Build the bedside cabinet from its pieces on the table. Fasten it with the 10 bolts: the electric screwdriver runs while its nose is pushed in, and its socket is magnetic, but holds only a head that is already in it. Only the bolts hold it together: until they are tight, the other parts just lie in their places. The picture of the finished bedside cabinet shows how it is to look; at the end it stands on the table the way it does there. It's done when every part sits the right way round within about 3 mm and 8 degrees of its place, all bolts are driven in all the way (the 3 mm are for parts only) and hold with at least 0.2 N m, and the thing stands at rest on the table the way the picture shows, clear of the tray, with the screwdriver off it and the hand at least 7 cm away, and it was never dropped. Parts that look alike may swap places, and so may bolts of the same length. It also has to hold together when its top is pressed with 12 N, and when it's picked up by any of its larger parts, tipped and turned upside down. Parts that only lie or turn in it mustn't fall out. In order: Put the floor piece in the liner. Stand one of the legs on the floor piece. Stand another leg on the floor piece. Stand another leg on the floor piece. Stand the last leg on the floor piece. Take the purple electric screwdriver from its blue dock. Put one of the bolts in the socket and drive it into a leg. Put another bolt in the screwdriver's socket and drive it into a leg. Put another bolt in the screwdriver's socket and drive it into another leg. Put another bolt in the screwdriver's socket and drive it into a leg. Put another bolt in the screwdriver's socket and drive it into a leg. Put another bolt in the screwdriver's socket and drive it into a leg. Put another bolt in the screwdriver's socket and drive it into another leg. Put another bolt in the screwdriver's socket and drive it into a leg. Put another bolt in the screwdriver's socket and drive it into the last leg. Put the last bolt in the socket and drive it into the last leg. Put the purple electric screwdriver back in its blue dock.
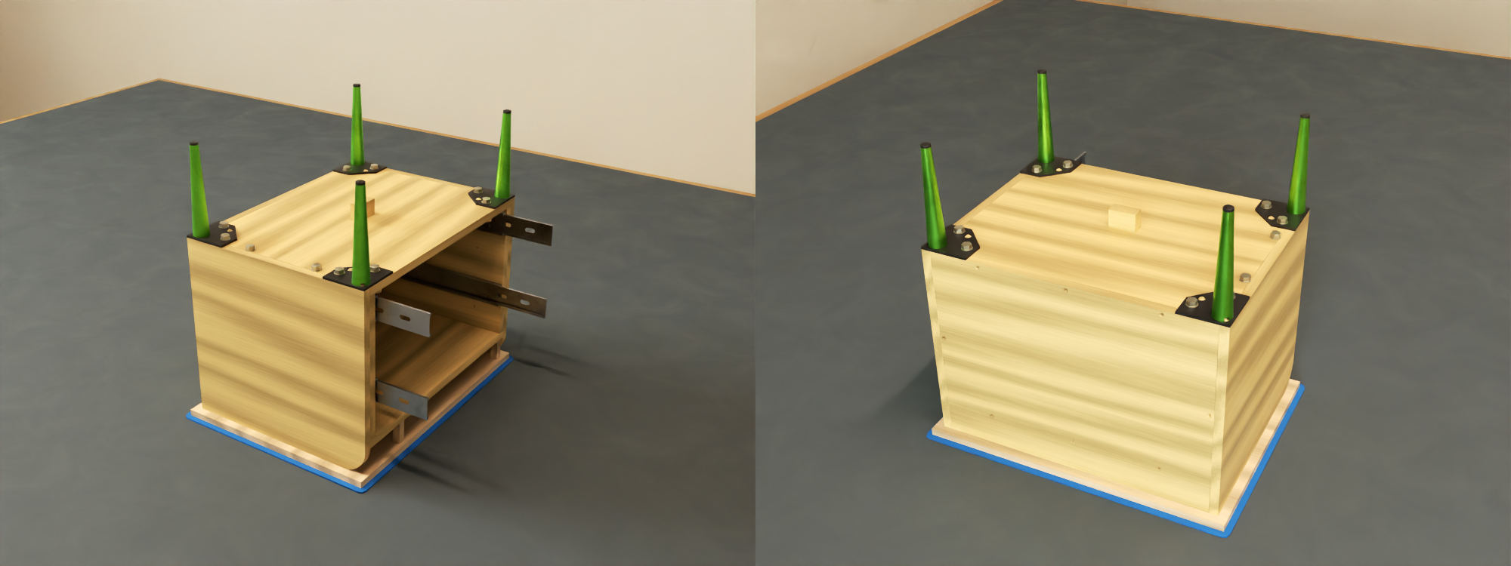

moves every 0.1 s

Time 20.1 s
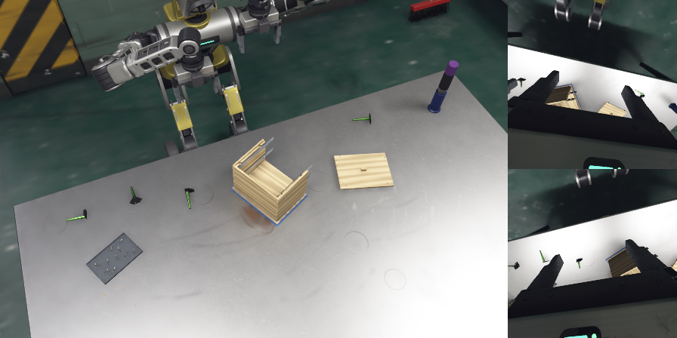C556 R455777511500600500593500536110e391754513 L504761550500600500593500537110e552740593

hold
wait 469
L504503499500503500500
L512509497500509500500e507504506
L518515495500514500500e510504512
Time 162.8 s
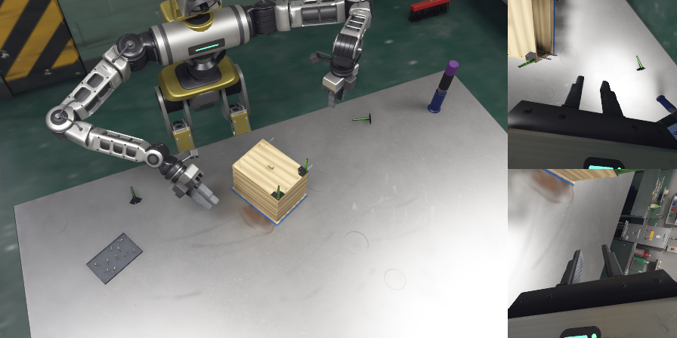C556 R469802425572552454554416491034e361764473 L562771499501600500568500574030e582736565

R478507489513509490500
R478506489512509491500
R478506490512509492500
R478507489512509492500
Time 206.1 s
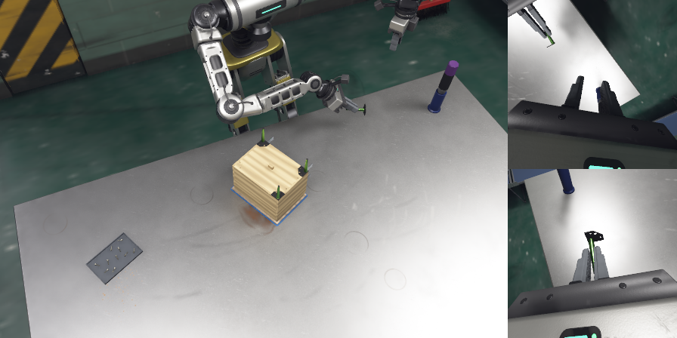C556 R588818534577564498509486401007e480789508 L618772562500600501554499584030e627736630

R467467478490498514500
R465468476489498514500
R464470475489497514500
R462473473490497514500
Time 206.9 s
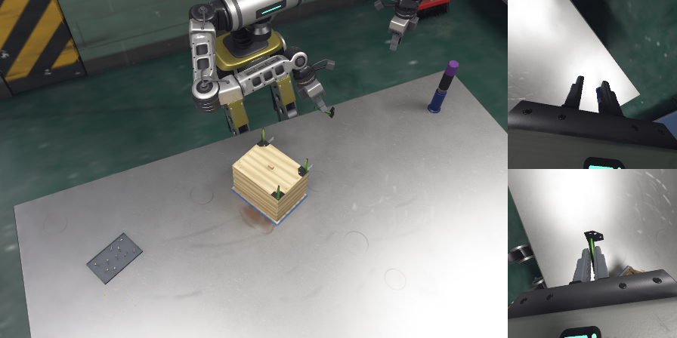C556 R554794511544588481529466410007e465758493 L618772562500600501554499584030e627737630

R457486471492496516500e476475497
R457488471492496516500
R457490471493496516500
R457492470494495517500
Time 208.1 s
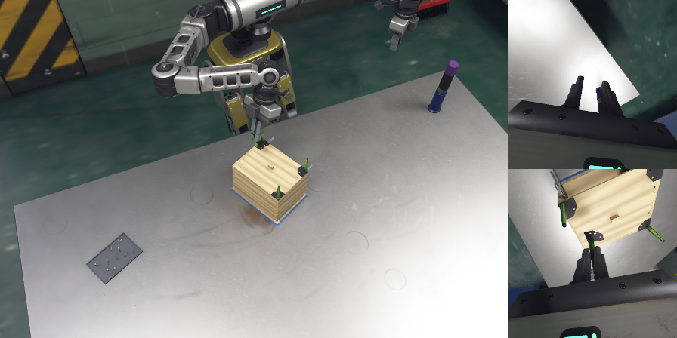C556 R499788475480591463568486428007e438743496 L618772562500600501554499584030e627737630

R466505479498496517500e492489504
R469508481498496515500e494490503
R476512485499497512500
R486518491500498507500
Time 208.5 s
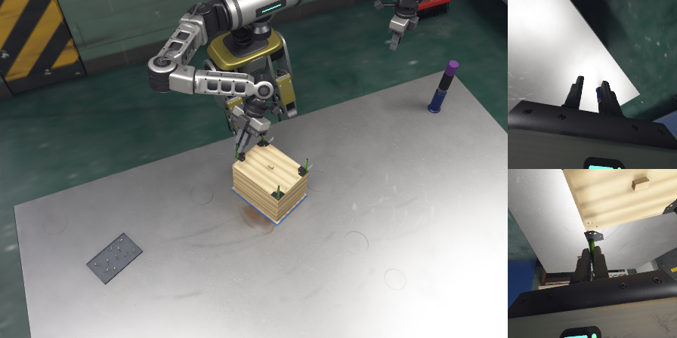C556 R486793468463584461573500432007e435739497 L618772562500600501554499584030e627736631

R494520496500499503500
R499512499
R500505501
R501502501
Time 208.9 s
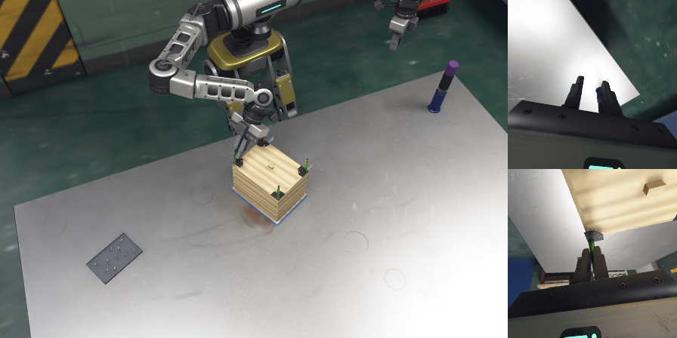C556 R486797467462584460574501432007e435742497 L618772562500600501554499584030e627736631

hold
hold
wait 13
R499501499
R498504498
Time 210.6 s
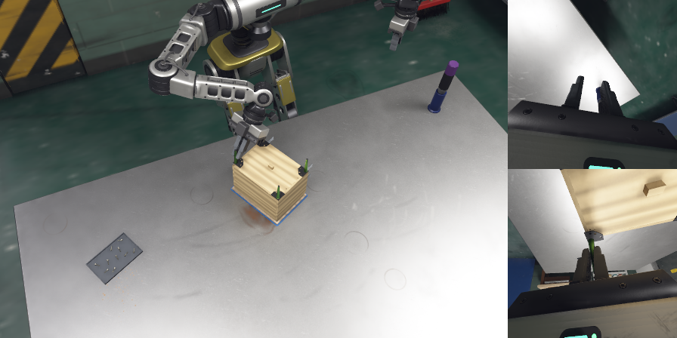C556 R485798467462584460574501432007e435742497 L618772562500600501554499584030e627736631

R497506498
R498505499
R499504500
R500503500
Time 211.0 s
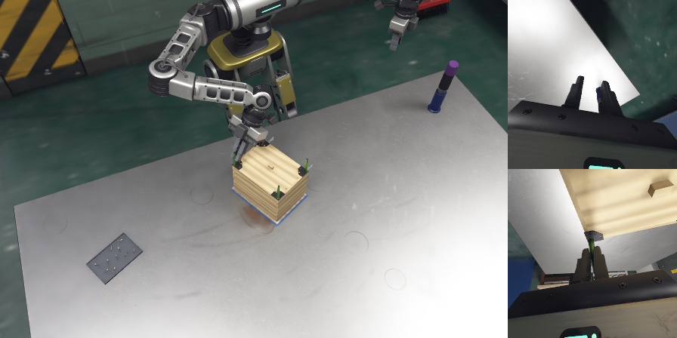C556 R485800467463584460574501432007e435743497 L618772562500600501554499584030e627736631

R500502500
R500502500
hold
hold
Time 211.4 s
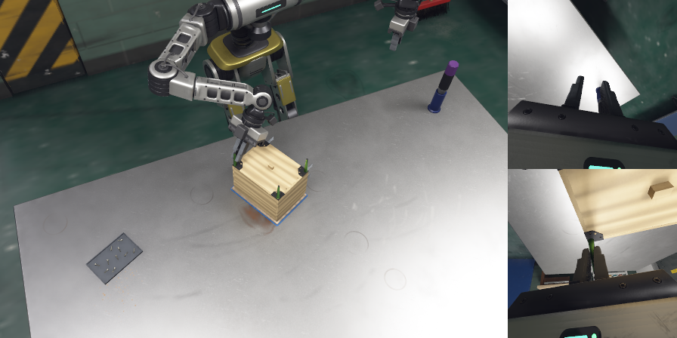C556 R485800467463584460574501432007e435743497 L618772562500600501554499584030e627736631

hold
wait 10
R500501500501500500519
hold
R500500499
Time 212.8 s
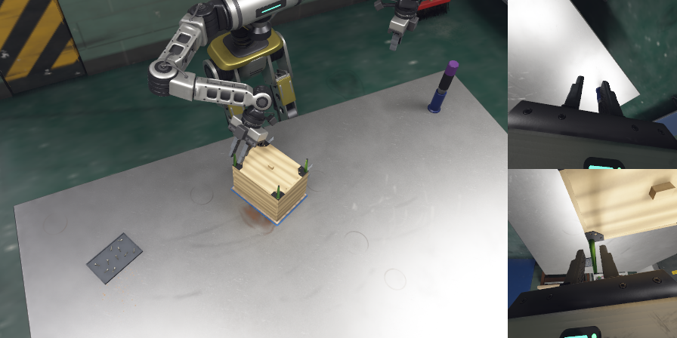C556 R485801467463584461574501432026e435743497 L618772562500600501554499584030e627736631

hold
R501498500
R503492503
R506486506
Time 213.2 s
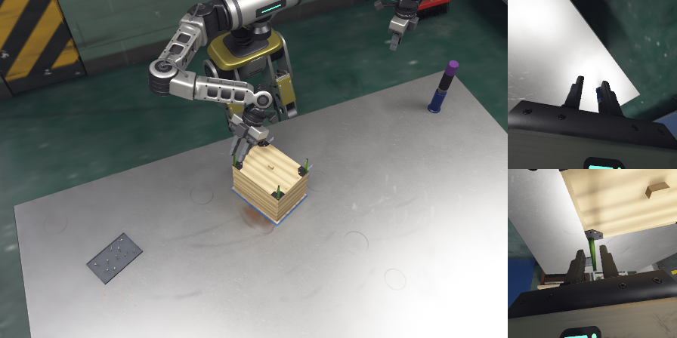C556 R486798467463584461574501432026e435742497 L618772562500600501554499584030e627736631

R507482507
R507481508e506489500
R507482508e506484501
R507484507e506483501
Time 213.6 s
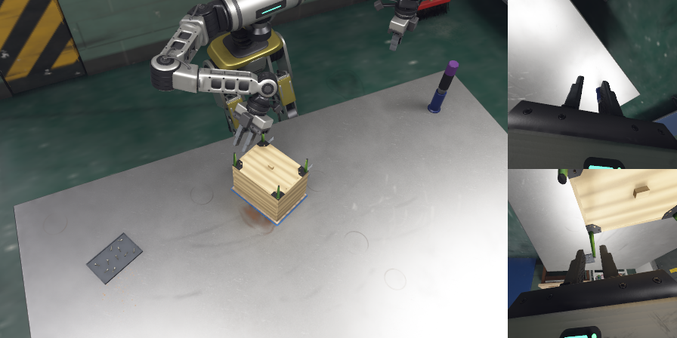C556 R489790471463584461574501432026e438737497 L618772562500600501554499584030e627737630

R504489505
R502495503e503492501
hold
hold
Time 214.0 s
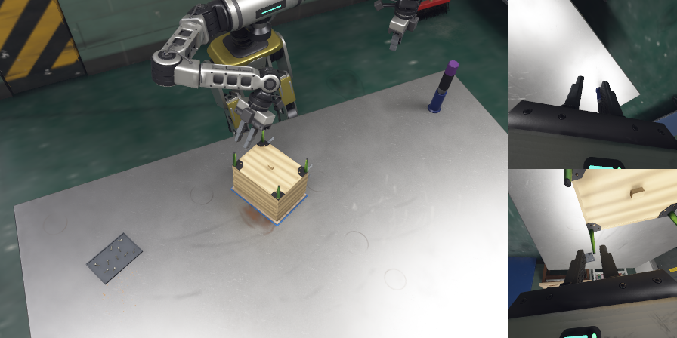C556 R490788472463584461574501432026e439734497 L618772562500600501554499584030e627737630

hold
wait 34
R500499500500500499500 L502500500500501500500
R498494503505500495500 L512501499498504498500
R496488507510500491500 L525502497496509497532
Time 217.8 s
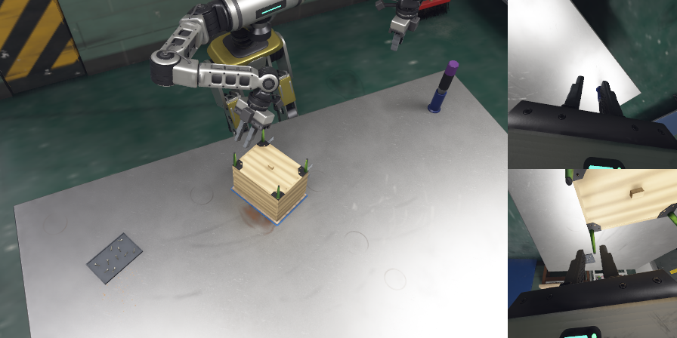C556 R490787472465586464574501432026e437734498 L620772562502600500556499583030e627737631

R495484510512500488500 L537502496495513496500
R495482511513500488500 L546502494494514495500
R495481511514500488500 L550503494494515494500
R494481510514501487500 L553504493493516494500
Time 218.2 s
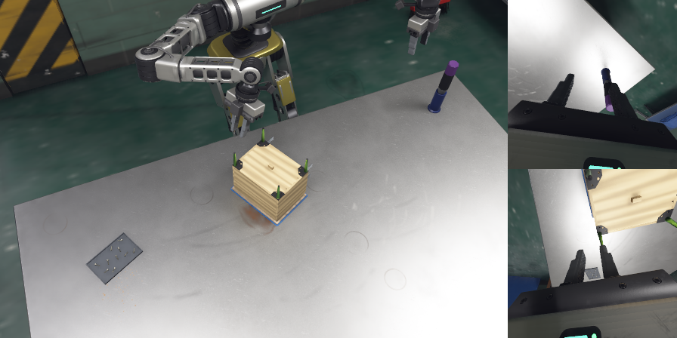C556 R487779477483597482574501432026e427734502 L639773559507599490573501569062e627739633

R494481510513501488500 L553504493493516494500
R495483510512500489500 L552503493493515494500
R497490506509500493500 L549503493493515494500e501499494
R499496502504500497500 L543504493494515494500
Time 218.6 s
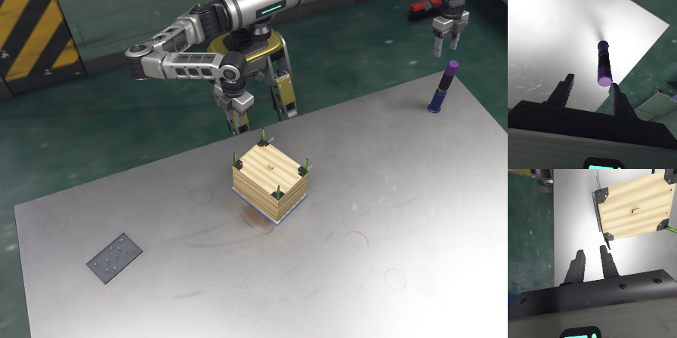C556 R485773481499600499573500432026e420735505 L662774556511597478587501549062e627740632

R500499501501500499500 L530512495495511495500
L516519497497506497500
L507515499
L501508499
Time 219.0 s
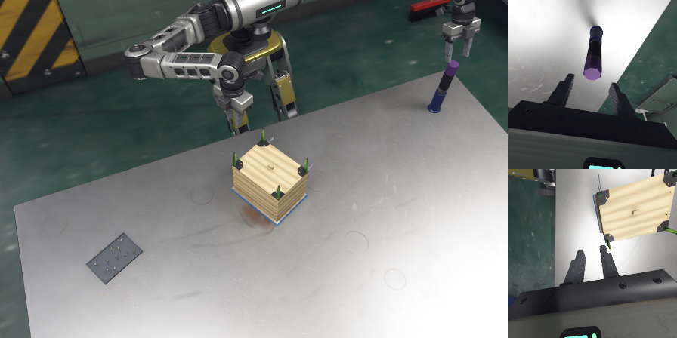C556 R485772481500600500573500432026e420735505 L671780555512595472592500539062e628742631

L499503500500500500500
hold
hold
L500500499
hold
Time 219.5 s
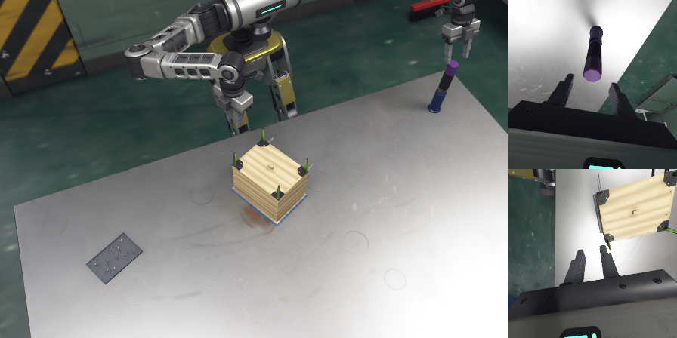C556 R485772481499600500573500432026e420735505 L671781555512595472592499539062e628743631

hold
hold
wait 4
L501507498500499500500
L501517496500497500500
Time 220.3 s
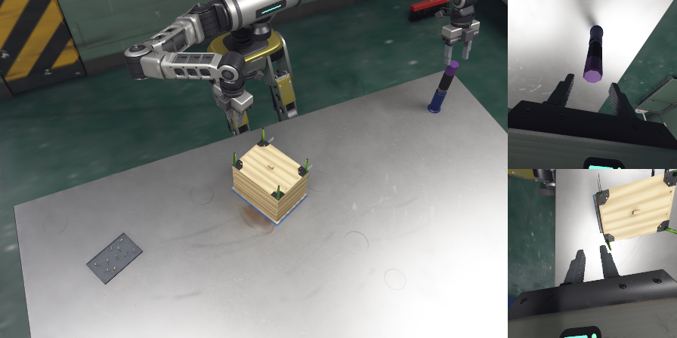C556 R485772481499600500573500432026e420735505 L671784554513595472592500540062e628743631

L501523495500497500500
L501523496500497500500
L501523498
L501523499
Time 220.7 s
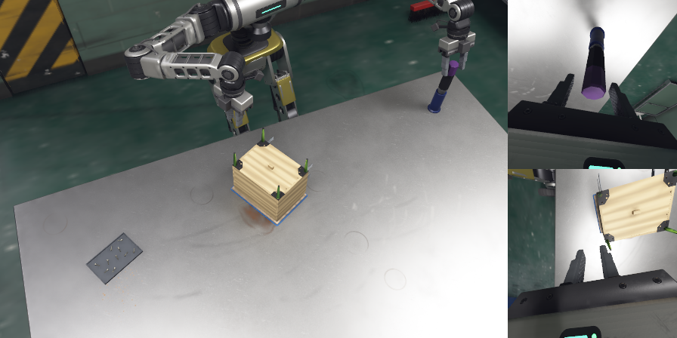C556 R485772481499600500573500432026e420735505 L671793553513595473590500543062e628746630

L501522500
L500520501
L499515501
L500508500
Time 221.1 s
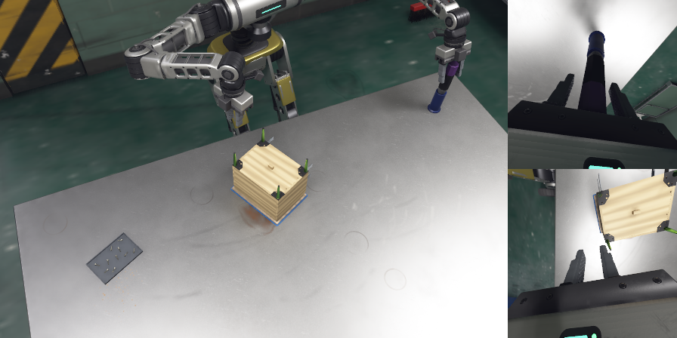C556 R485772481499600500573500432026e420735505 L671802553513595473590499543062e628749630

L500503499
hold
hold
L500500500500500500460
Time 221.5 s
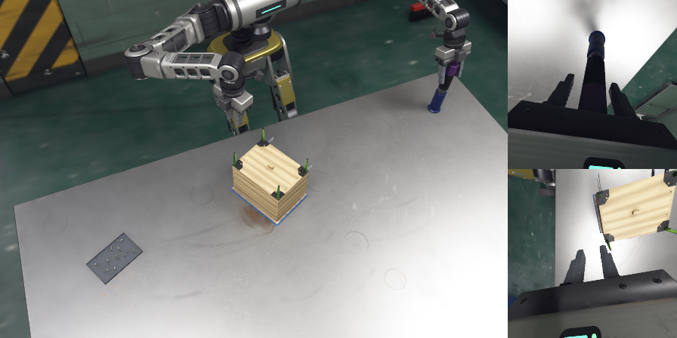C556 R485772481499600500573500432026e420735505 L671802553514595473590499543062e628749630

L500500500500500500460
L500500500500500500460
L500500500500500500490
L500500500500500500490
L500500500500500500490
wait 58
L500496500
L500489500
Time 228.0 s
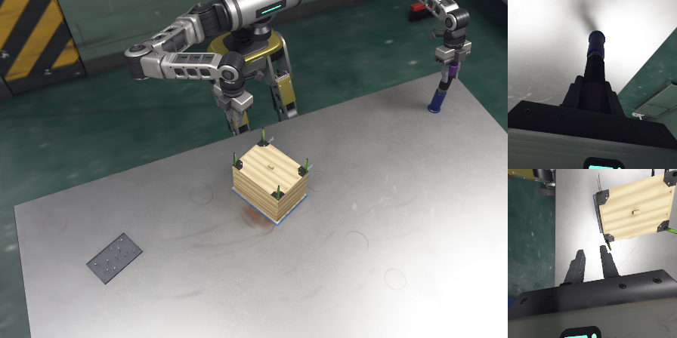C556 R485772481499600500573500432026e420735505 L671802553514595473590499543033e628749630

L500480500e500491500
L500475500
L500472500
L500466500
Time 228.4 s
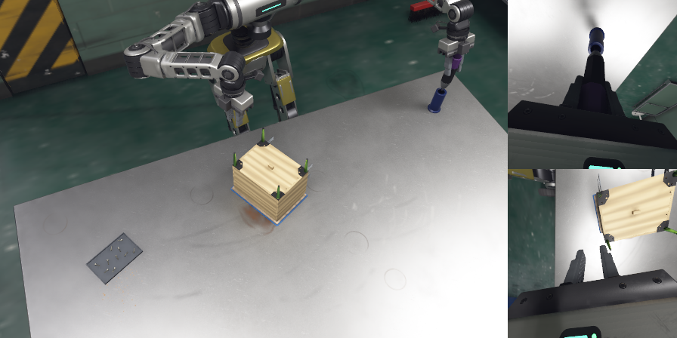C556 R485772481499600500573500432026e420734505 L671793553514595473590499543033e628746630

L500457499
L500454500
L492459496500502500500
L477468489500504500500e498487496
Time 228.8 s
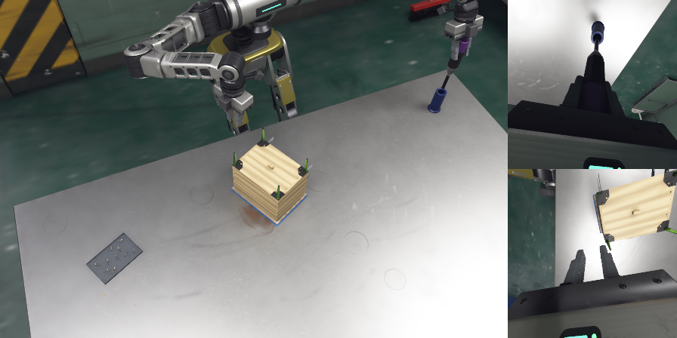C556 R485772481499600500573500432026e420734505 L670774552513595473591500542033e628740627

L463476484499506500500
L455482481500507500500
L452485479500507500500
L450486478500508500500e498492491
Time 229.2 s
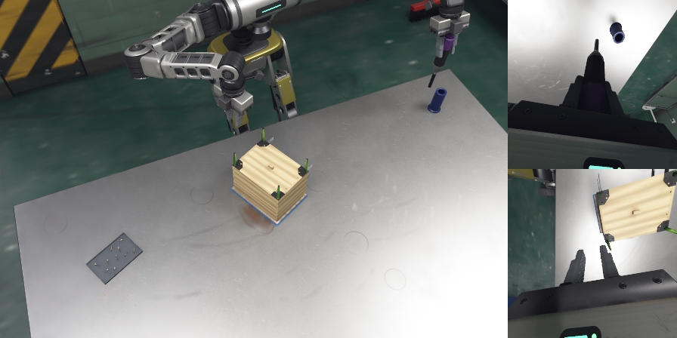C556 R485772481499600500573500432026e420735505 L652766544511595471594499533033e627737625

L450486479500507500500
L451486479500507500500
L452487479500507501500
L453487479500506501500e495488480
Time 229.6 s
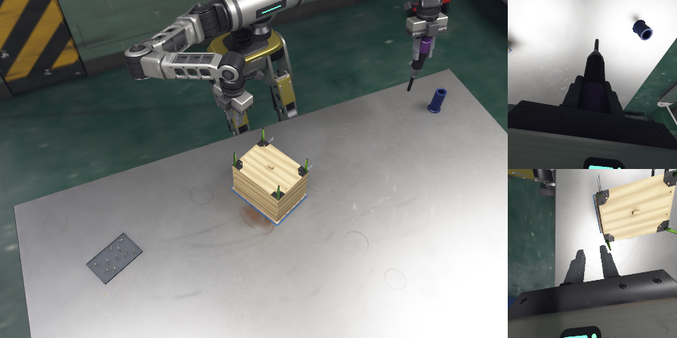C556 R485772481499600500573500432026e420735505 L630760534508595470597499523033e626734618

L452486479500506500500
L452486479500507500500
L452487479500507500500
L452487479500506500500e489487472
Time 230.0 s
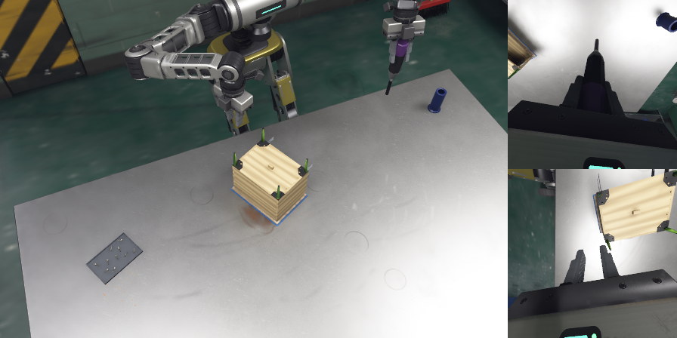C556 R485772481499600500573500432026e420735505 L611755526505595470599499514033e623728607

L452486479499506500500
L452486479499507500500
L452486479500507500500e480486471
L452486479500507500500
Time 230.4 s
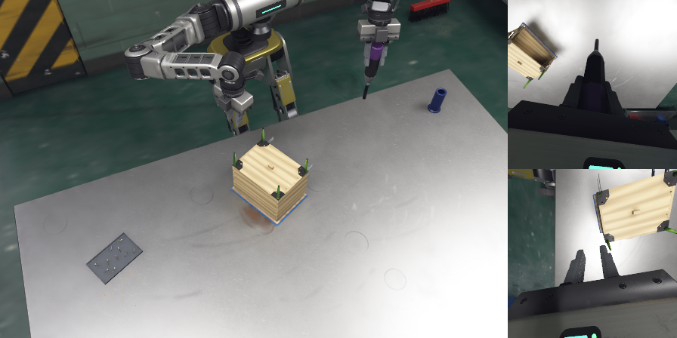C556 R485772481499600500573500432026e420735505 L587749515502595470600499503033e615722593

L452486479500507500500
L452486479499507500500e473487471
L455488481499507500500
L463490484500506500500
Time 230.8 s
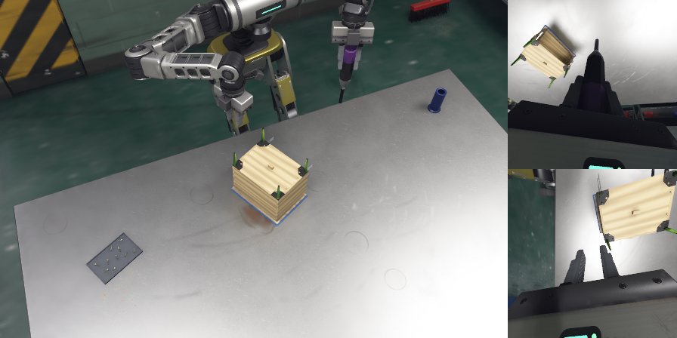C556 R485772481499600500573500432026e420735505 L566744506498595469600499492033e603717580

L474492489500505500500
L486495494
L495497498
hold
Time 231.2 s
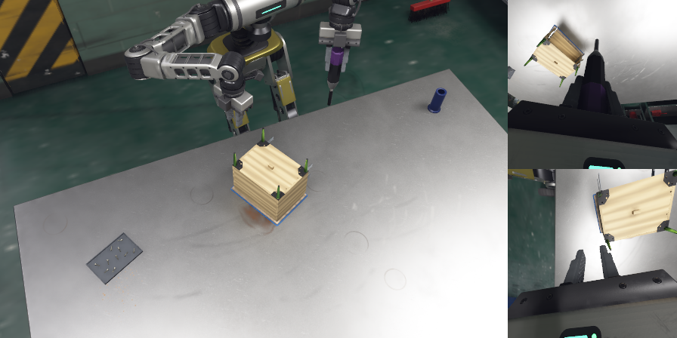C556 R485772481499600500573500432026e420735505 L558742503497595469599499488033e598716575

hold
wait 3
R499500500 B499500497
R496500501500501500500 L497499499500501500500 B497500490
R490500502500502500500 L491499496500503500500 B494500480
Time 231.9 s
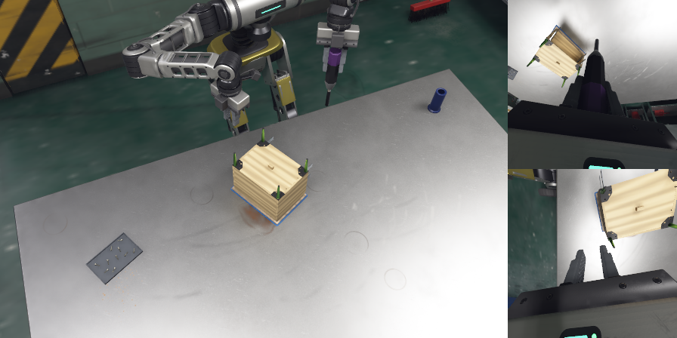C556 R481772483499600500571501430026e418736507 L555742502496595470599499484033e597716574

R484500502500503500500 L486498494500504500500 B490500469
R481499503500504499500 L483498493500504500500e488496493 B487500459
R480499505500505499500 L482498494500504500500 B484501450
R482500506500504500500 L483498495499504500500 B482501442
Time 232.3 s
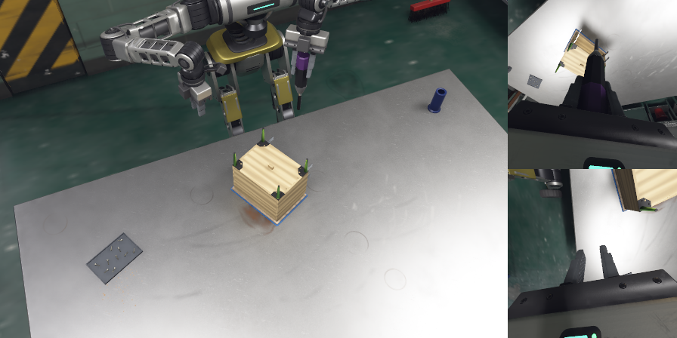C556 R453772494500600500556500417026e398738527 L530742498490595471594499465033e584715565

R484500506500503500500 L485499497499504500500 B480501436
R486500506500503500500 L486499498500503500500 B478502431
R488500506500503501500 L488498499500502500500 B476502426
R491499505500503501500 L491498500500502500500 B476502424
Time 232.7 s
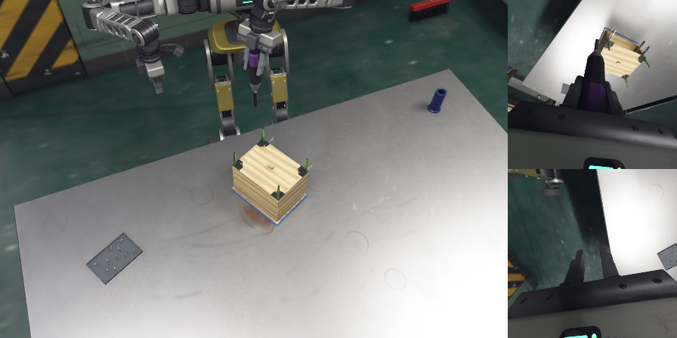C556 R420772520500600500532500405026e376740564 L495742504483595475581499442033e564715555

R494499504 L493498500500502500500 B476502423
R497500502 L496499500 B476502423
B477501425
R501500500 L502498501 B478501429
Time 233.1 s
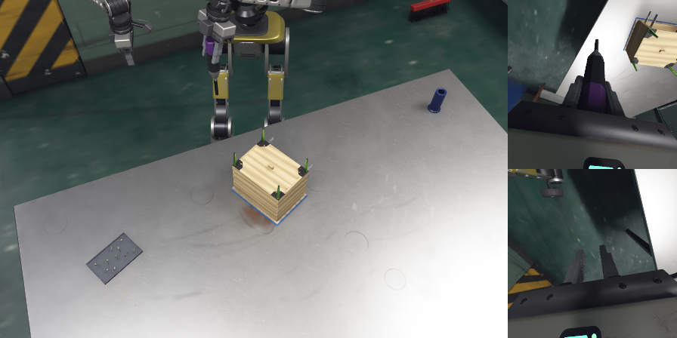C556 R397772551500600500508500400026e365741606 L465742518477595480564499423033e543715551

R504500497500499500500 L506499499500499500500 B479501434
R506499494500498500500 L509499498500498500500 B481501440
R508499491500498500500 L511499497500498500500 B484501448
R509500488500497500500 L513499495500497500500 B487501456
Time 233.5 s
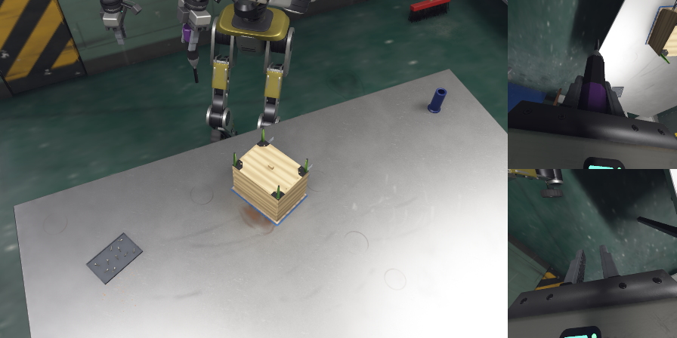C556 R387772574500600500493500400026e364740637 L449742531474595484552499415033e531715551

R509500486501496500500 L515499494500496501500 B489500466
R510500486500496500500 L516498494500496501500 B492500476
R511500485500496500500 L517498494500496500500e515497499 B496500486
R511500483500496500500e503491484 L518499493500496499500 B500500494
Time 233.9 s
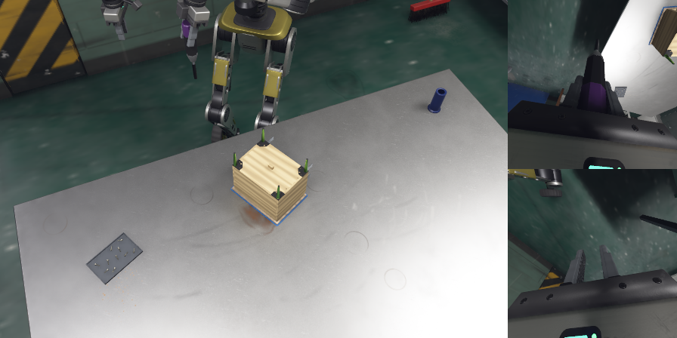C556 R388772578500600500492500400026e365737644 L450742534474595483552499415033e531715550

R509500486500497500500 L514499493501497500500 B507500493
B516500485
R496501504500501500500 L495500502500501500500 B525500475
R492502510500503500500 L487500504500503499500 B533499466
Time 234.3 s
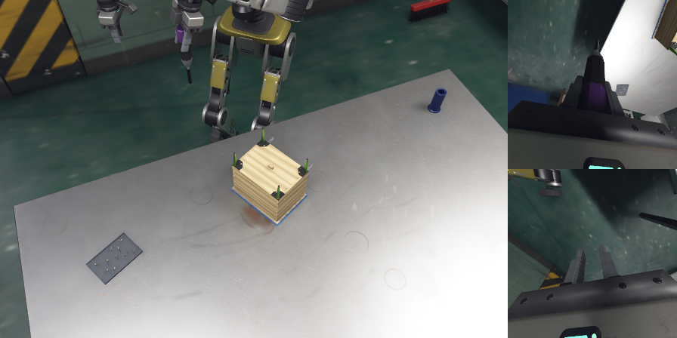C556 R382772575499600500487500401026e364736641 L443742528473595485548500412033e527715542

R492501513500503499500 L486499506500503499500 B541498458
R493500514500503499500 L487499507500503500500 B548498452
R494500513500503500500 L488499506500504501500 B554497446
R496500511500503500500 L491499505500503500500 B559497440
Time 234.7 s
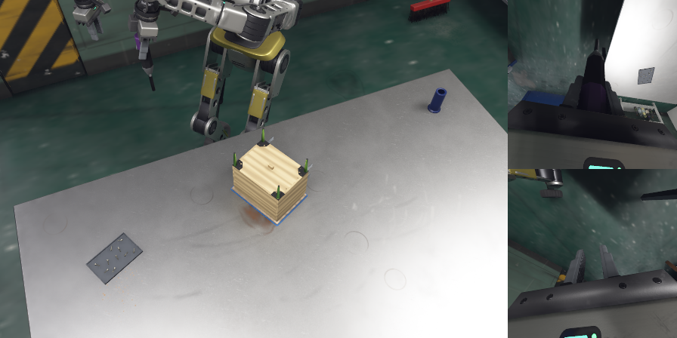C556 R363772579500600500468500405026e357738647 L412742521470595491528500404033e499715521

R497500510500503500500 L492499506500502500500 B563496436
R498500509501503500500 L493499506500502500500 B565496433
R499500507 L495499505500502500500 B567496432
R499500505500501500500 B567496432
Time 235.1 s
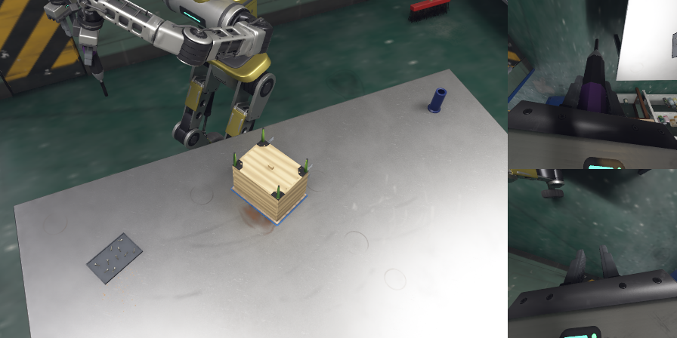C556 R340772584500600501446501416026e350739652 L374742516470595498505500400033e460715499

L499499501 B566496433
R500500500 B564496435
R500500498500499500500 L502498500 B561496438
R500500496 L503498497500499500500 B556497443
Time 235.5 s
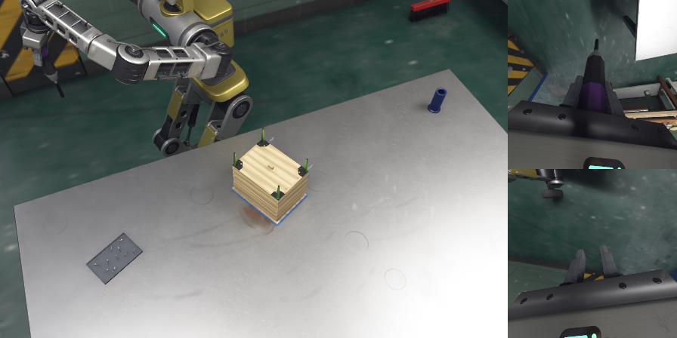C556 R319772590500600500430500428026e343739655 L339742517470595505485500401033e419715482

R499500494500498500500 L504498495500498501500 B550497449
R499499492500497500500 L505498493500498501500 B543498456
R498499490500497500500 L506498491500497500500 B536499463
R498500488500497500500 L507498489499497500500 B528499471
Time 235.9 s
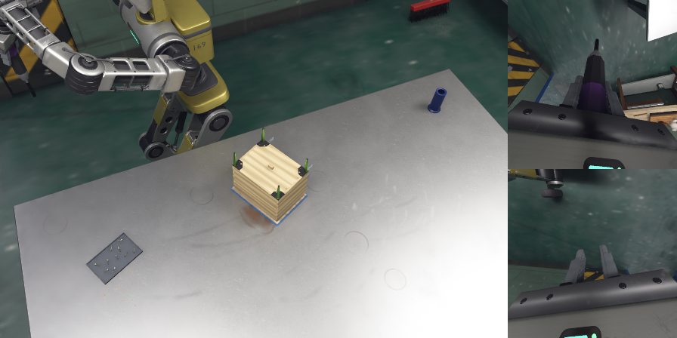C556 R306772592500600500424501435026e336738655 L319742517470595507476500403033e391715473

R498500486500497500500 L507498488499497500500 B520500480
R498499485500497500500 L507498488500496500500e508498491 B511500489
R498499484500496501500 L507498485500496500500 B503500498
R498499484500496501500 L508498485500496500500 B500500506
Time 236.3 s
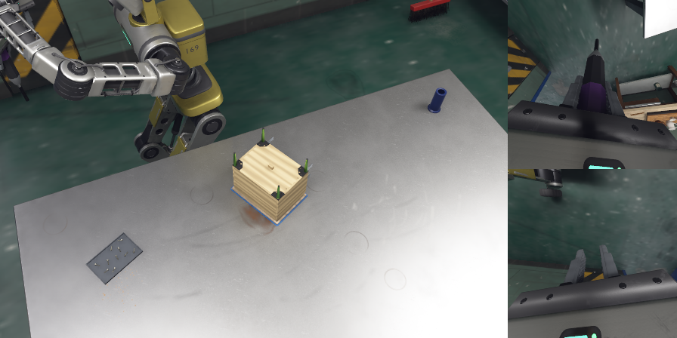C556 R302772588500600501425501433026e331736651 L316742513470595506478499402033e386715468

R497499485500497500500 L508498487500497500500 B501500512
R497500485500497500500 L506499488500497500500 B502500518
R498501487500497500500 L505500489500497500500 B503500524
R499500488500497500500e496494491 L506499490500497500500 B504500531
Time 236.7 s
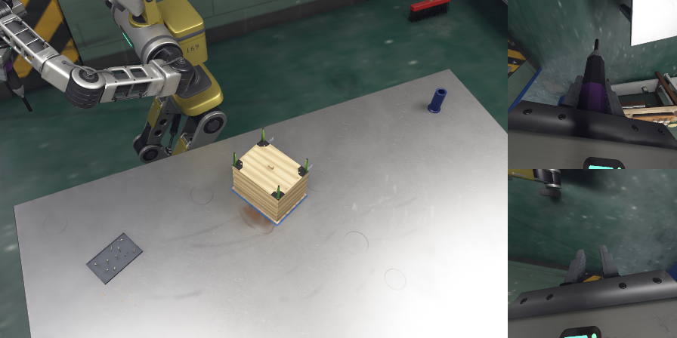C556 R299772572500600501434501425026e323735640 L322742500469595502490499400033e394716462

R499500487499497500500 L507499490500497500500 B504500537
R499500488500497500500 L507499490500497500500 B505501542
R501499489500497500500 L507498491500498500500 B505501548
R501499489 L506498491500498500500 B506500553
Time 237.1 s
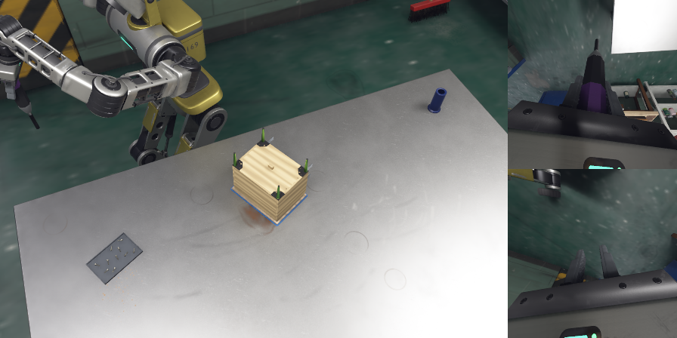C556 R297772548501600501449501414026e311733620 L333742481469595497508499400033e409716454

R501500490500498501500 L507498493500497500500e508497496 B506500558
R501500491500497501500 L506499495 B507500562
R502500491500498500500 L507499495500498500500 B507500566
R502500492500498500500 L507499495 B507501570
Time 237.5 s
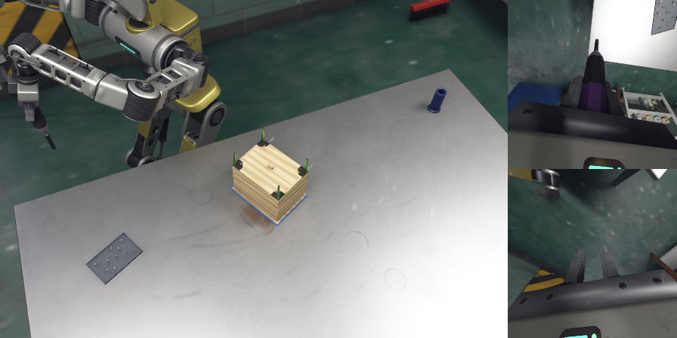C556 R301772517500600501470501405026e299732592 L351742461471595490531499405033e430716450

R503500493500498500500 L507498496500498500500 B508501573
R503499493 L507498496 B508500576
R502500494500499500500 L505498497500498500500 B508500578
R502500496499498500500 L504499499 B508501580
